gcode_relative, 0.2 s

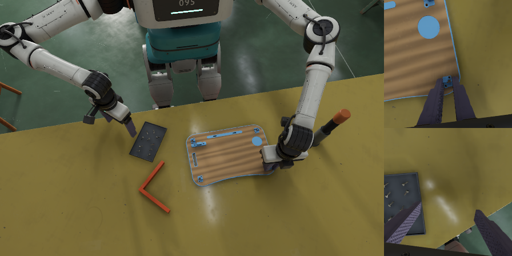R 361 -289 50, 0 0 -100, -67 -74 0, 106. L 598 229 23, 0 0 -100, 4 100 0, 18. Base. Camera 806 -93 871, -43 7 -90, 16 99 0

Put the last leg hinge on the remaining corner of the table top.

T2 G91 G1 X-0.2 Y-1.0 Z1.5 A0.0 B0.0 C0.0 S14.7
